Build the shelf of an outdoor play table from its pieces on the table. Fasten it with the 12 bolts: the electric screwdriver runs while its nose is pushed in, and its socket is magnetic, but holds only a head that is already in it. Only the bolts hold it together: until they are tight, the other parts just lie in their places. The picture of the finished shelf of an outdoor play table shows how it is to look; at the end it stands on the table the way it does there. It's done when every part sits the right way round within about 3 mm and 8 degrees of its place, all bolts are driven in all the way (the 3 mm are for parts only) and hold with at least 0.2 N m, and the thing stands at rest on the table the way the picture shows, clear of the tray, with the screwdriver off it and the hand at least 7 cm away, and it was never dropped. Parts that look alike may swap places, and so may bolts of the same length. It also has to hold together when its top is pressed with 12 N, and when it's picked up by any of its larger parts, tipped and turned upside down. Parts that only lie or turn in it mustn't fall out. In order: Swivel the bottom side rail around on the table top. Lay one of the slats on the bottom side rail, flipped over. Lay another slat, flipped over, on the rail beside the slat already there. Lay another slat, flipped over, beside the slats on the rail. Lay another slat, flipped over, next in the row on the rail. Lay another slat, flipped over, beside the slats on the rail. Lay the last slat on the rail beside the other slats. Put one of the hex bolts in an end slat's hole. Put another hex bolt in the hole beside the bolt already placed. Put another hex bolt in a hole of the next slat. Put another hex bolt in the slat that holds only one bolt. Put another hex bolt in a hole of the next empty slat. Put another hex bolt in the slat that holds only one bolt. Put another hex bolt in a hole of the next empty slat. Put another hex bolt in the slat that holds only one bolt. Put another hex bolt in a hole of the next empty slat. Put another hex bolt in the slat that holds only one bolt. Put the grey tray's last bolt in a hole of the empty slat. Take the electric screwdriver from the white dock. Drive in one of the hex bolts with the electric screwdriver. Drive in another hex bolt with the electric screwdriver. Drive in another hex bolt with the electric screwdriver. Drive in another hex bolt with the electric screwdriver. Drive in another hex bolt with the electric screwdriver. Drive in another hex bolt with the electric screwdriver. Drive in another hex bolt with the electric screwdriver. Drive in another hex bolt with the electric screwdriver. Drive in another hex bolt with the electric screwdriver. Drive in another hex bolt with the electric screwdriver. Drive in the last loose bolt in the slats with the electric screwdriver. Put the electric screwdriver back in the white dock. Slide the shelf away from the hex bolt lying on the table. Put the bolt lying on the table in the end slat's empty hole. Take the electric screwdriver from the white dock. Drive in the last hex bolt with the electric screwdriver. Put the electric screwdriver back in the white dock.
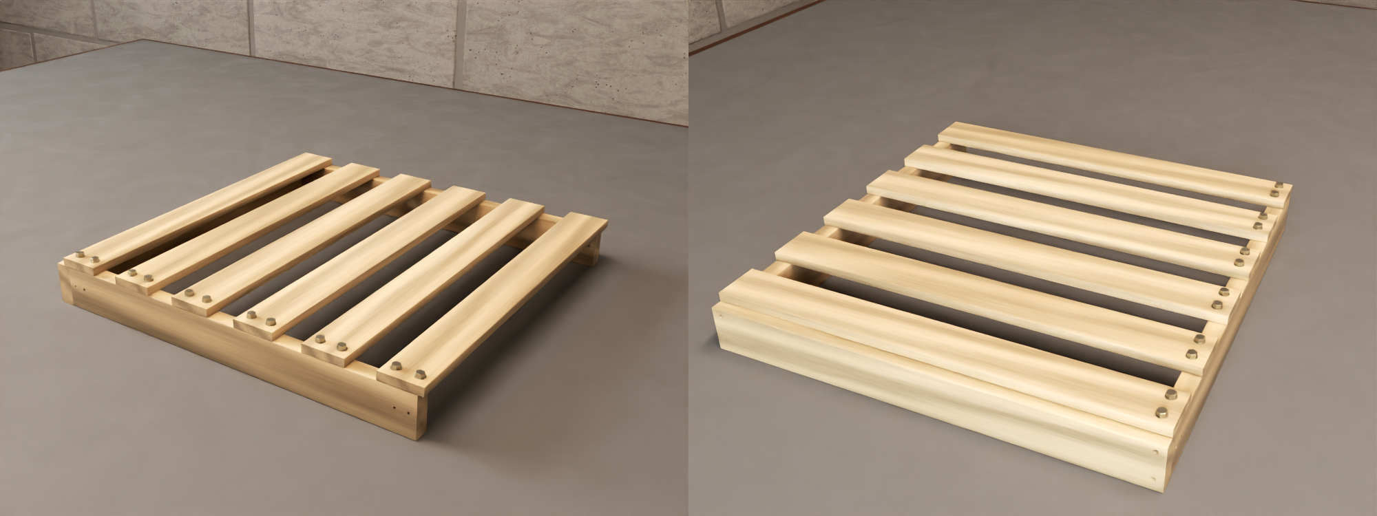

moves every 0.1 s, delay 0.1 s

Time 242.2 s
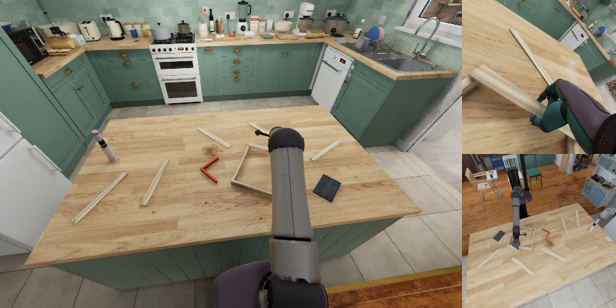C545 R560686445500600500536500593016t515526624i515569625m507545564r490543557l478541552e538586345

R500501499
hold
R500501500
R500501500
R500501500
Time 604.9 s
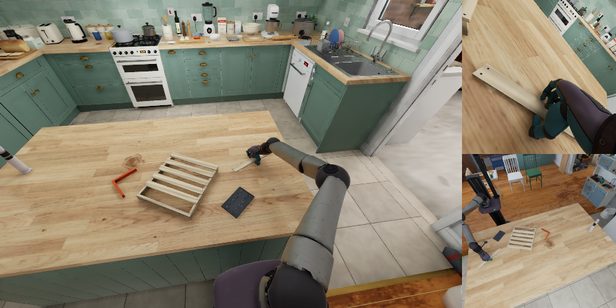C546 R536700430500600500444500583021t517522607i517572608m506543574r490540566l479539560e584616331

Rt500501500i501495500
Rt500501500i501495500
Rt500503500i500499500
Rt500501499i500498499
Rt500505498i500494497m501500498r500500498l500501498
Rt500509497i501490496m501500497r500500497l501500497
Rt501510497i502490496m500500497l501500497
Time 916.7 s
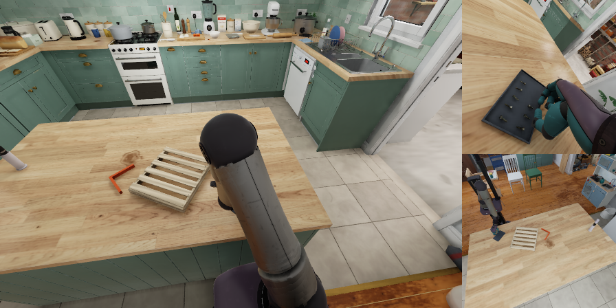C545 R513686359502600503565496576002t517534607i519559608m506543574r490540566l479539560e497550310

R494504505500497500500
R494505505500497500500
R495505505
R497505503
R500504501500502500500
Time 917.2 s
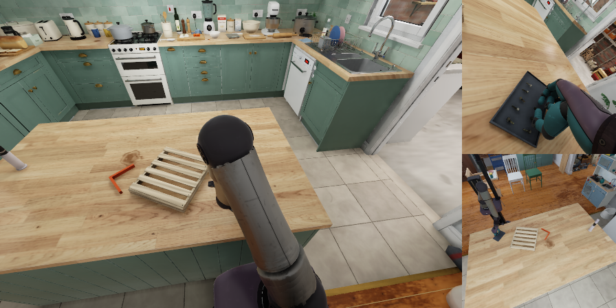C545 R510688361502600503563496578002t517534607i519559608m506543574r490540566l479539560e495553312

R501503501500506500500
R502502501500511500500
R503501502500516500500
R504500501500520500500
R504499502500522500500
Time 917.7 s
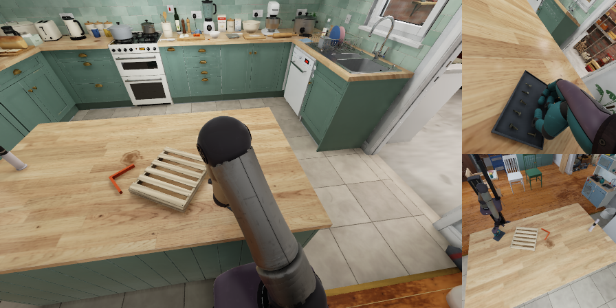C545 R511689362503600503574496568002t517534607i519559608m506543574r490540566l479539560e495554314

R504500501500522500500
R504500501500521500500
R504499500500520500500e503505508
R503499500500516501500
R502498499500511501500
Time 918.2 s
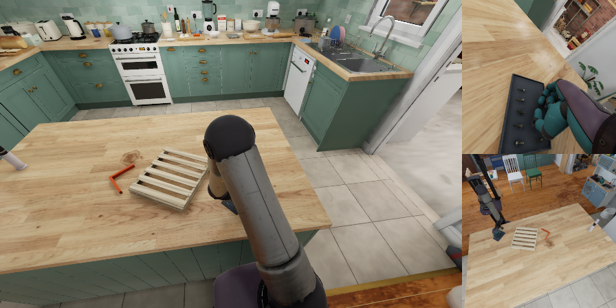C545 R512689362503600502592496539002t517534607i519559608m506543574r490540566l479539560e498556318

R502497499
R502496499502502501500
R502495497506499502500
R503496494511498504500
R503497492515496506500
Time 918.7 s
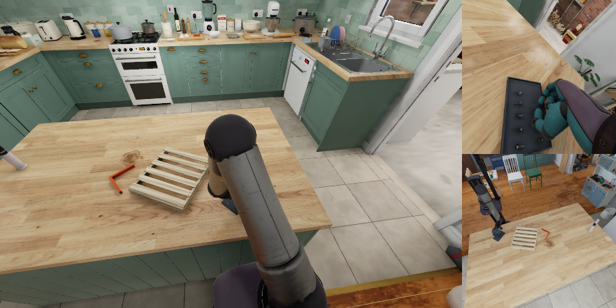C545 R512688362501600506594497535002t517534607i519559608m506543574r490540566l479539560e498555317

R503499490518496508500
R503500490518495508500
R503501490516496507500e466509479
R503500492512497506500
R502500494509499504500
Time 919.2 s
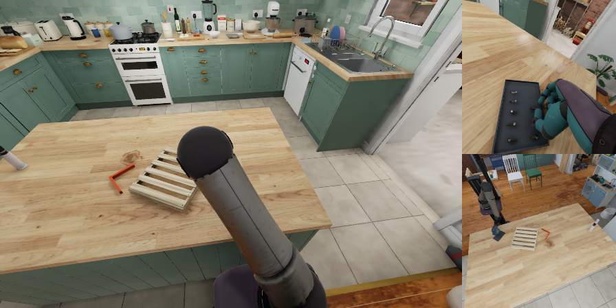C545 R513688359490594531592497540002t517534607i519559608m506543574r490540566l479539560e484556307

R502499497505499503500
hold
hold
hold
hold
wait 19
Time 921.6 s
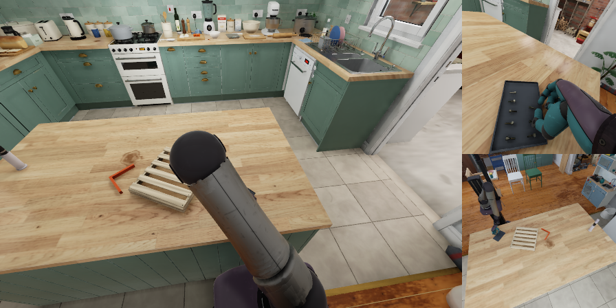C545 R513688359487593535591497541002t517534607i519559608m506543574r490540566l479539560e483557307

R500500501
R499500503500499500500
R497501506500498500500
R497501509500496500500
R496503509500496500500
R497504508500497500500
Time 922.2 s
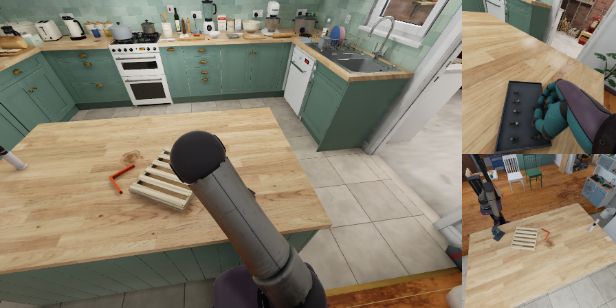C545 R512688361486593535590497543002t517534607i519559608m506543574r490540566l479539560e483557308

R498505504
R499504502
R500503500
hold
R501501499
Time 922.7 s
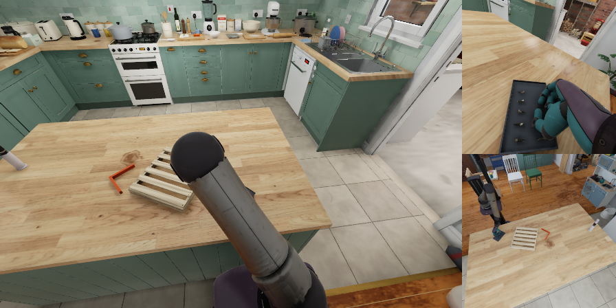C545 R511690363486593534589497545002t517534607i519559608m506543574r490540566l479539560e482560310

hold
hold
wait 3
Rt500505500i500495500
hold
Ri500495500
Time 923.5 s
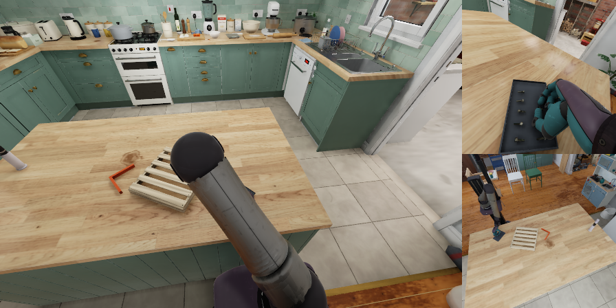C545 R511690363486593534589497545000t517538607i519556608m506543574r490540566l479539560e482560310

Rt500497500i500499500
Rt500497499i500499499m500500499r500500499l500500499
Rt500498499
Rt500501499i500498499m500500498r500500498
Rl500500499
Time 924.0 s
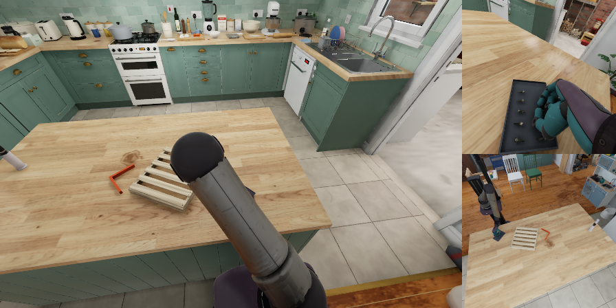C545 R511690363486593534589497545000t517536606i519555608m506543573r490540565l479539559e482560310

hold
Rt500501500
hold
Rm500500499
R501498499i500498499r500501499l500501499
R501497499t500502499m500500498r500501498l500501498
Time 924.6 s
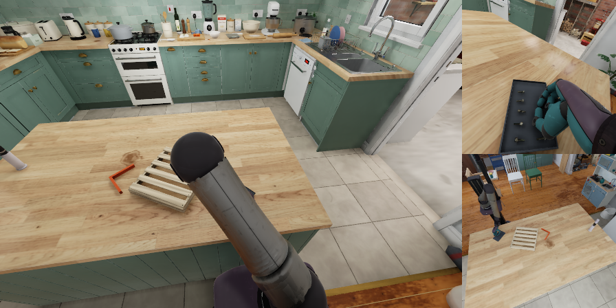C545 R511690363486593534589497545000t517536606i519554608m506543572r490540564l479539558e482560310

R501495499
R501493500e500495494
R501490500
R501491500m500500499
hold
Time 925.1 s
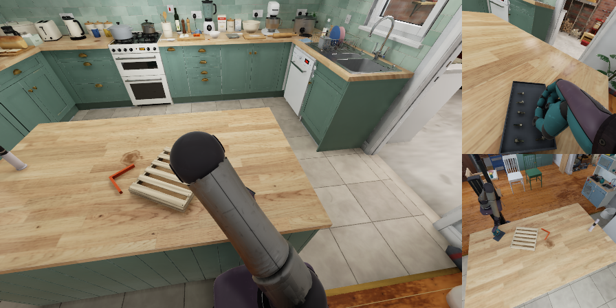C545 R511688363486593534589497545000t517537606i519554608m506543570r490541562l479540556e483558308

hold
hold
hold
Rr500500499
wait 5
R501503499
R501507499
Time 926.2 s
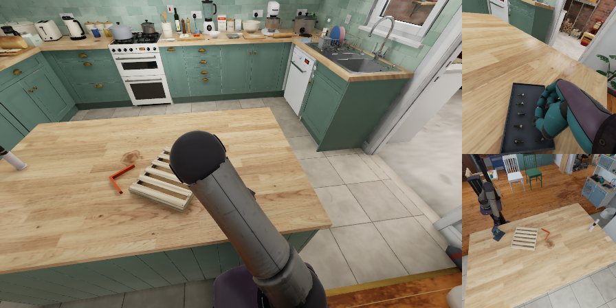C545 R511687363486593534589497545000t517537606i519554608m506543569r490541561l479540556e483557307

R501508499
R501507500
R501504500
Rt500501500
R501501499i500499500
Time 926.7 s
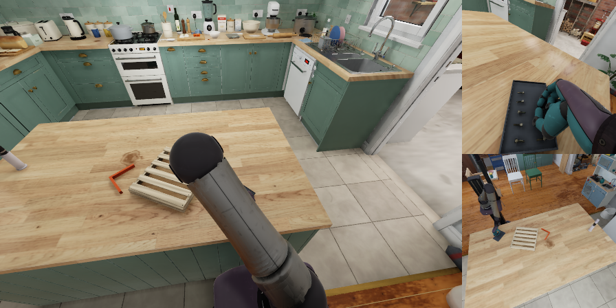C545 R511690363486593534589497545000t517537606i519554608m506543569r490541561l479540556e482560309

Rt500499500i500501500
Rt500497500i500503500
hold
Rt500499500i499504500m500500501r500500501l500500501
Rm500500502r500500502l500500502
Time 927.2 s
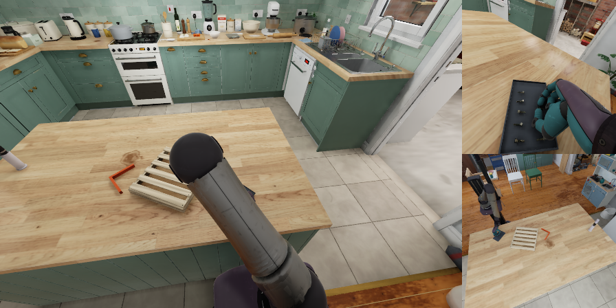C545 R511690363486593534589497545001t517534606i519557608m506543569r490541562l479540556e482560310

R501498499r500499503
R501497499m500500502r500500502
R502495497m500500502r500500502l500499502
R503494495m500500502
R505494492m500500502
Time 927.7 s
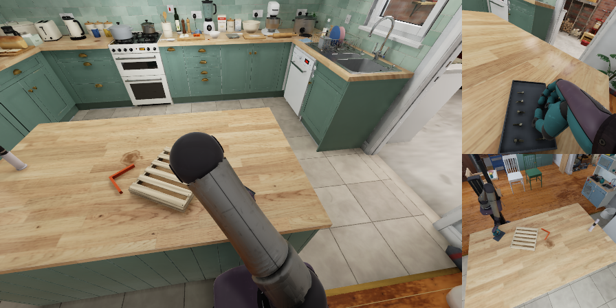C545 R511689362486593534589497545001t517535606i518559608m506543572r490541565l478539559e482559309

R506495490r500500501
R506497490
R505498492
R503499495
R502499497
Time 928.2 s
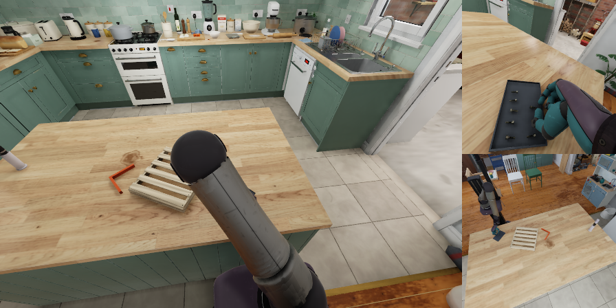C545 R513688359486593534589497545001t517535606i518559608m506543574r490541566l478539560e484557308

hold
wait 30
R500500500500499500500
R500500502500497501500
R498500505499494502500
R497500508499492502500
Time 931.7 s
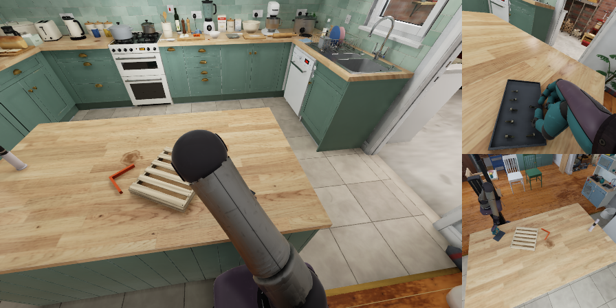C545 R513688359484593533588498548001t517535606i518559608m506543574r490541566l478539560e485557309

R496500509499491503500
R496502509499491503500
R498503507499493502500
R499504503
R500504500
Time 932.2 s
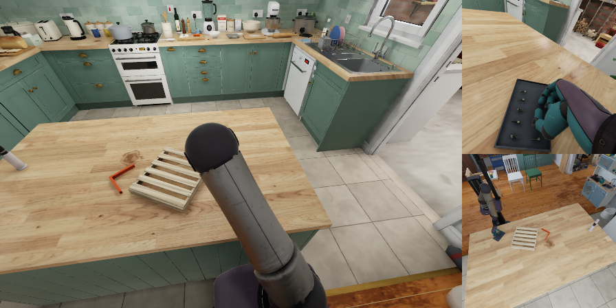C545 R511689363477593530582501558001t517535606i518559608m506543574r490541566l478539560e489557313

hold
R501501500
hold
hold
R501500499
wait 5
R501500499
hold
hold
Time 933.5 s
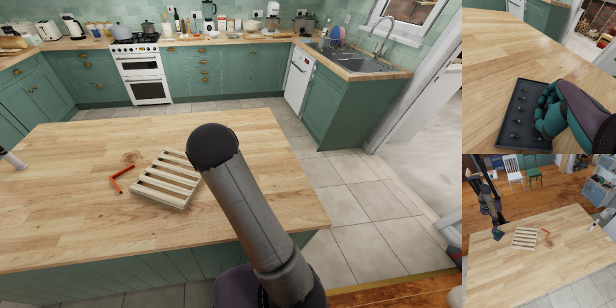C545 R511690363477593530582501558001t517535606i518559608m506543574r490541566l478539560e489557314

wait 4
R501500500
hold
hold
R501499500
hold
hold
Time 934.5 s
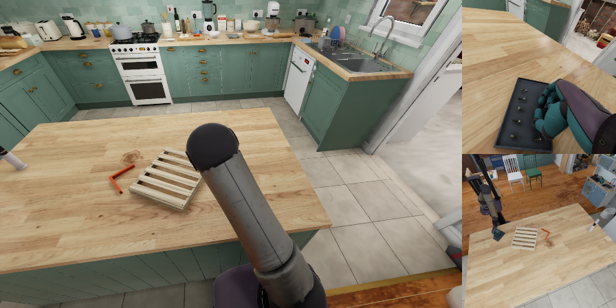C545 R511690363477593530582501558001t517535606i518559608m506543574r490541566l478539560e489558314

hold
Ri500499500
Rt500504500i500495500
hold
Ri500495500
Rt500502501i500495500
Rt500498500i500499499r500500499
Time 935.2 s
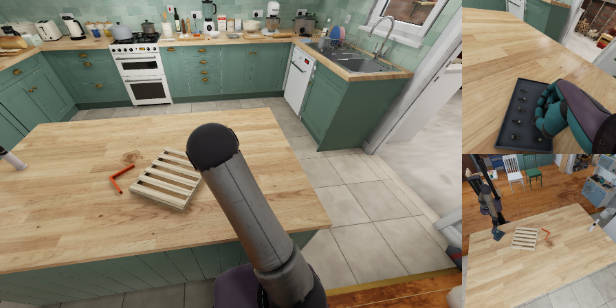C545 R511690363477593530582501558000t517537606i519555609m507543574r490541566l478539560e489558314

Rm500500499l501500499
hold
Rt500501499i500498499r500500499
Ri500498500l500500499
Rm500500499
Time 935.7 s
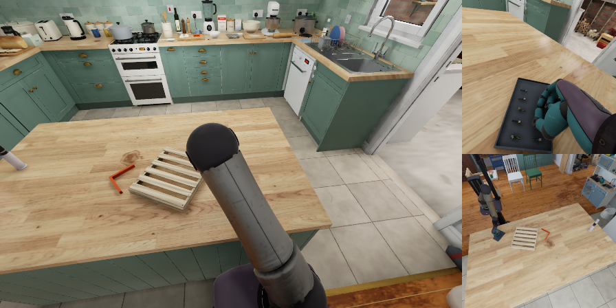C545 R511690363477593530582501558000t517536606i519554607m507543573r490541565l479539559e489558314

hold
hold
Rt500502500
Rm500500499r500500499l500501499
R501498499i501498499r500500498
